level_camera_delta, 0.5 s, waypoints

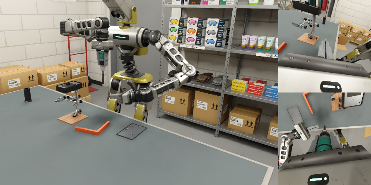R -192 276 1274, -1 100 -1, -88 0 48, 34. L -140 461 1254, -90 18 39, 40 1 92, 2. Base. Camera 595, 1 33 94, 100 -2 0

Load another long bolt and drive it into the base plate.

R362452550500500500466 L500500500500500500499
